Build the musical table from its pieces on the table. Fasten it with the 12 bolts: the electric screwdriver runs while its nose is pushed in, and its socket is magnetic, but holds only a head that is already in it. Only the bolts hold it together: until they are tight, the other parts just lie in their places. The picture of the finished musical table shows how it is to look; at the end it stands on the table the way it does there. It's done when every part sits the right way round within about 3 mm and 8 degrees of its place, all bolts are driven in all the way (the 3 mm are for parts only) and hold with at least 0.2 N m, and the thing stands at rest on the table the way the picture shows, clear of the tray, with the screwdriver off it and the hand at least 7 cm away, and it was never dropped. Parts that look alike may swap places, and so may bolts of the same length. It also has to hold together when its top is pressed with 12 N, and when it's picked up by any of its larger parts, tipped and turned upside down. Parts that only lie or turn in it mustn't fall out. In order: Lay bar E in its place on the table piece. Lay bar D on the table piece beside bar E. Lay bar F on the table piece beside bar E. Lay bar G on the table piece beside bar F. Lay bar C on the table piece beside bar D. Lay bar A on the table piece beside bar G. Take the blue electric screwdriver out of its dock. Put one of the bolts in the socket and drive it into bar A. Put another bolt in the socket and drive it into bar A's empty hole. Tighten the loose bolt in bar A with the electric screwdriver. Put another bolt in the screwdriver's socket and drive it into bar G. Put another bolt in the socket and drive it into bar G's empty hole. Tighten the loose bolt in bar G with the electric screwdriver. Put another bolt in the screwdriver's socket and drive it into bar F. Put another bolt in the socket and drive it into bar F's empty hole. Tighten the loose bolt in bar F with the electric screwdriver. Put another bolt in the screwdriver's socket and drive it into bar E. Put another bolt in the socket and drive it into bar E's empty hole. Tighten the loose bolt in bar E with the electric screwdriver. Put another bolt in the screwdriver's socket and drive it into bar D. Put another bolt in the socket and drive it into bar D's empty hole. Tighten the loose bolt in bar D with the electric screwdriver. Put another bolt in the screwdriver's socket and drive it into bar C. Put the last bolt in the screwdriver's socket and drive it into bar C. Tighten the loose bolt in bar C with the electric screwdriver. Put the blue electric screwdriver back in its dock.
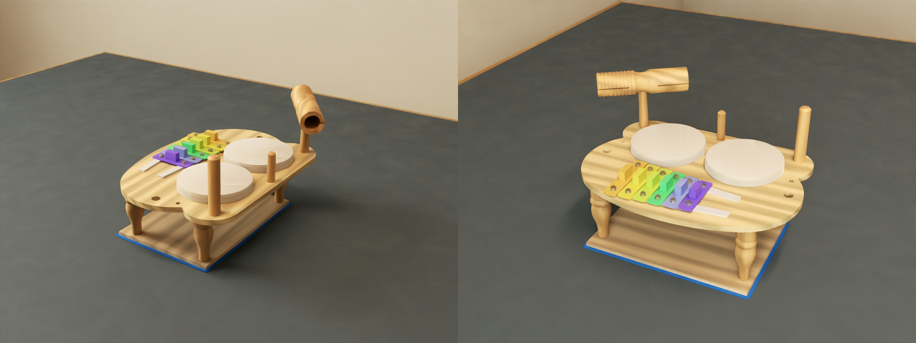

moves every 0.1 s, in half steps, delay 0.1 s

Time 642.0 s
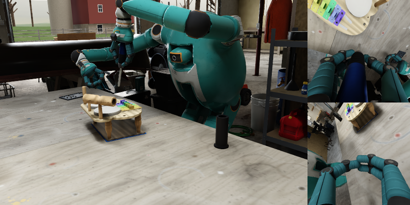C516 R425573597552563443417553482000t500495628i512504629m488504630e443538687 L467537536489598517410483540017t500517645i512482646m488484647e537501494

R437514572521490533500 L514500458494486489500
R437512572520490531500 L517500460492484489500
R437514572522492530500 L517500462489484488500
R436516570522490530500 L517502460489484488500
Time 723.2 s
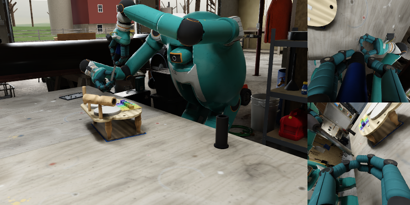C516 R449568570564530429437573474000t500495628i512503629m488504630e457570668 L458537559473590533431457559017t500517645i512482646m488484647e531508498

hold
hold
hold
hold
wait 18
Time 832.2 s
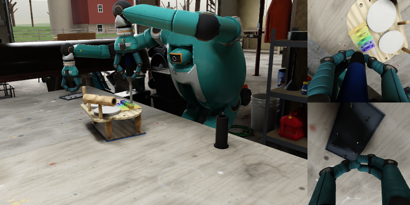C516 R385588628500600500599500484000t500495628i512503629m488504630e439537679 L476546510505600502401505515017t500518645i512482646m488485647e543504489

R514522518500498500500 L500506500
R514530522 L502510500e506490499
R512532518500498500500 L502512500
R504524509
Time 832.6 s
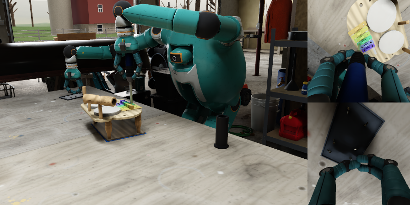C516 R388594632499600500599501485000t500495628i512503629m488504630e442539683 L476547510505600502401505515017t500518645i512482646m488485647e544502489

R501518504 L500510498
R498508502 L500510498
R498504502
R495502505
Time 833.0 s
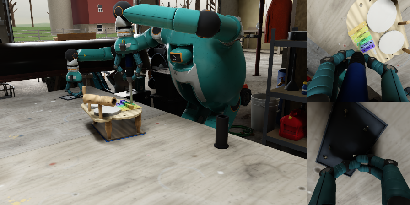C516 R388596633499600500599501485000t500495628i512503629m488504630e442540684 L476547510505600502401505515017t500518645i512482646m488485647e544502489

R491504508
R488504513
R487504515
R485502515
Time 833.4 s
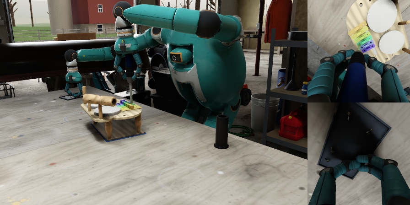C516 R385597636499600500599501485000t500495628i512503629m488504630e442539684 L476547510505600502401505515017t500518645i512482646m488485647e544502489

R484498513
R486496513 L500510500
R489492506
R494482499
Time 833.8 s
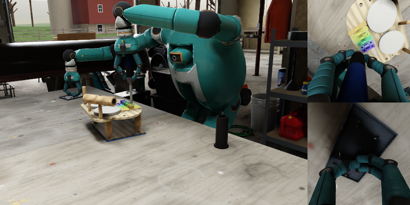C516 R383596638499600500599501485000t500495628i512503629m488504630e442538684 L476548510505600502401505515017t500518645i512482646m488485647e544502489

R496474489 L500506498
R493468475 L500504500
R490472471 L500500500
R491478475 L500498500
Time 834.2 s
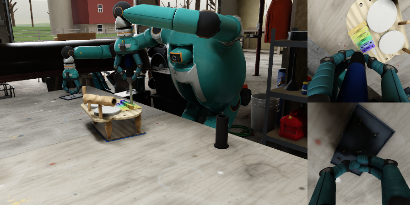C516 R381591635499600500599501485000t500495628i512503629m488504630e439536680 L476547510505600502401505514017t500518645i512482646m488485647e544502489

R495486485
hold
hold
hold
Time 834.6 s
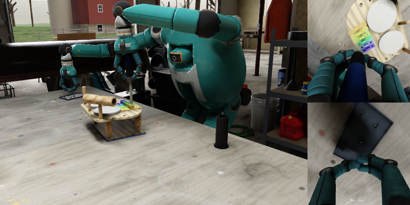C516 R380588632499600500599501485000t500495628i512503629m488504630e439535679 L476547510505600502401505515017t500518645i512482646m488485647e544502489

hold
hold
hold
hold
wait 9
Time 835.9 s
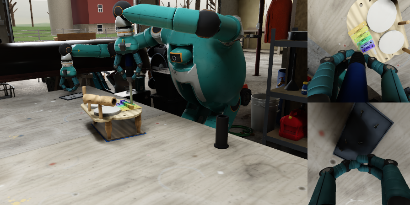C516 R380589632499600500599501485000t500495628i512503629m488504630e439535679 L476547510505600502401505515017t500518645i512482646m488485647e544502489

hold
hold
hold
hold
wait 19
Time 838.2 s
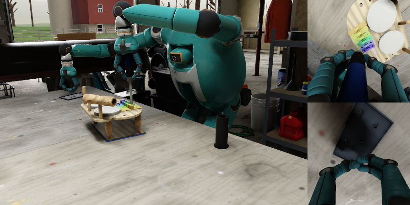C516 R380589632499600500599501485000t500495628i512503629m488504630e439535679 L476547510505600502401505515017t500518645i512482646m488485647e544502489

hold
hold
hold
hold
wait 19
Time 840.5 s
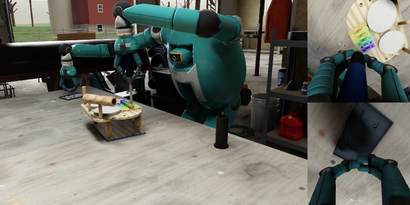C516 R380589632499600500599501485000t500495628i512503629m488504630e439535679 L476547510505600502401505515017t500518645i512482646m488485647e544502489

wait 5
R500504502500492500500m500499500e502508500
R503508505500478500500
R507514515500458498500i500501500
R511520524500434500500t500500501i500501501m500501500
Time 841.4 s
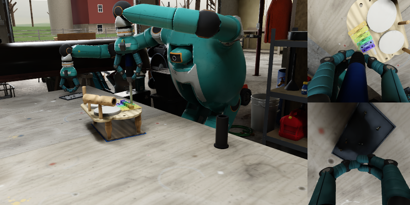C516 R381590634500600500600500503000t500495628i512503629m488504630e439536680 L476547510505600502401505515017t500518645i512482646m488485647e544502489

R514526528500426500500t500494501i500507501m500506500
R514528528500430500500t500493501i500508501m500507500
R510524520500448500500
R506518511500472500500
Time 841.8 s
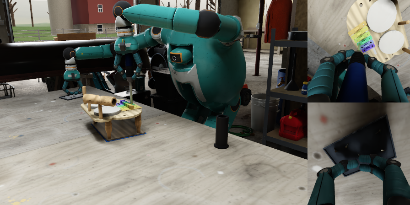C516 R384596639500600501587500550004t500489629i512510630m488510630e442536686 L476547510505600502401505515017t500518645i512482646m488485647e544502489

R503512504500490500500i500501500
R500508500
hold
R500502500
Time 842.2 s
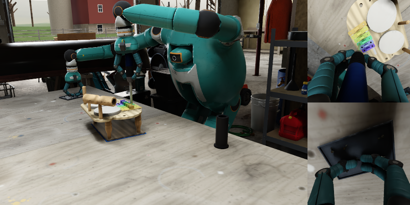C516 R384598640499600501584500554006t500488629i512511630m488511630e442536687 L476547510505600502401505515017t500518645i512482646m488485647e544502489

hold
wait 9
Rt500505500i500495500m500496500
hold
Rt500505500i500495500m500496500
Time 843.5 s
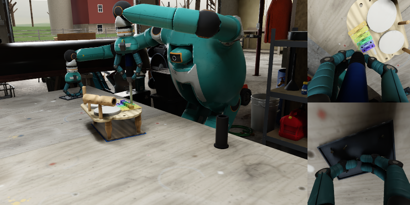C516 R384598640500600501584500554000t500491629i512508631m488509630e442536687 L476547510505600502401505515017t500518645i512482646m488485647e544502489

Rt500504500i500496500m500495500
Rt500500499i500499499m500500499
Rt500502498i500498499m500498499
Ri500498499m500498499
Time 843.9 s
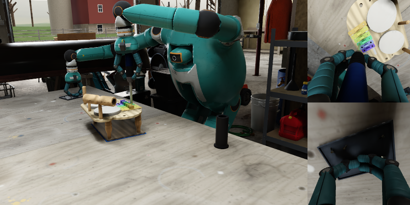C516 R384598640500600501584500554000t500494629i512506630m488506630e442536687 L476547510505600502401505515017t500518645i512482646m488485647e544502489

Rt500502499
Li500527486
hold
R500498500
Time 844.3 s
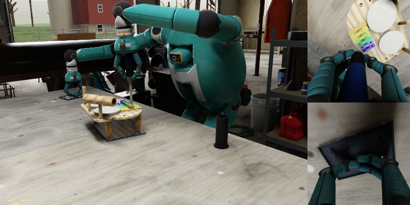C516 R384598640500600501584500554000t500494628i512505630m488505630e442536687 L476547510505600502401505515017t500518645i512482646m488485647e544502489

R500494500
R500486500
R500480498
R502476498
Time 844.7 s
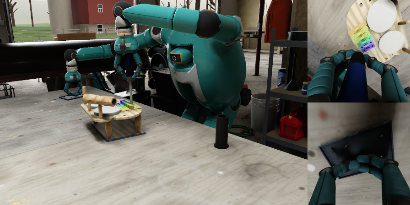C516 R384595640499600501584500554000t500494628i512505630m488505630e442535687 L476547510505600502401505515017t500518645i512482646m488485647e544502489

R500478498
R500484500
R500492500
hold
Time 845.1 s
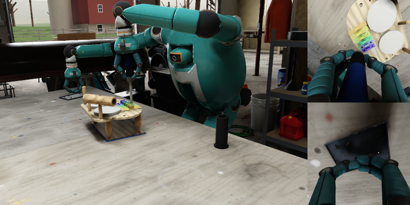C516 R384592639499600501584500554000t500494628i512505630m488505630e442534688 L476547510505600502401505515017t500518645i512482646m488485647e544502489

hold
hold
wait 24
Lm500517493
hold
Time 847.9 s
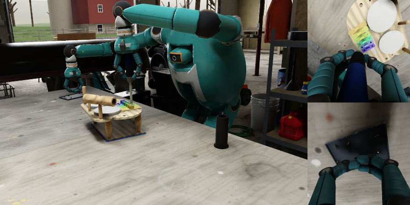C516 R384592639500600501584500554000t500494628i512505630m488505630e442534687 L476547510505600502401505515017t500518645i512482646m488485647e544502489

hold
hold
hold
hold
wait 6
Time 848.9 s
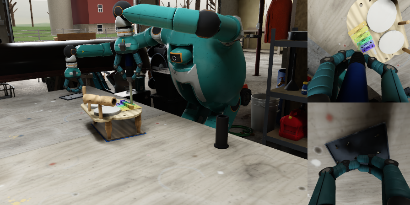C516 R384592639500600501584500554000t500494628i512505630m488505630e442534687 L476547510505600502401505515017t500518645i512482646m488485647e544502489

hold
hold
hold
hold
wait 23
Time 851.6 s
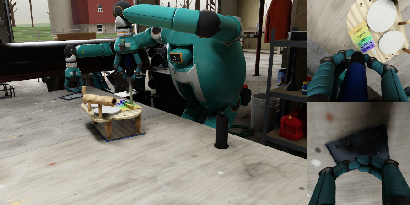C516 R384592639500600501584500554000t500494628i512505630m488505630e442534687 L476547510505600502401505515017t500518645i512482646m488485647e544502489

hold
Rt500502499
hold
hold
hold
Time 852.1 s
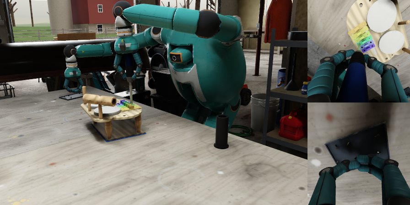C516 R384592639500600501584500554000t500495628i512505630m488505630e442534687 L476547510505600502401505515017t500518645i512482646m488485647e544502489

hold
hold
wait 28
R500498500498498498500 L500500500
R504490497498494498500 L500494500
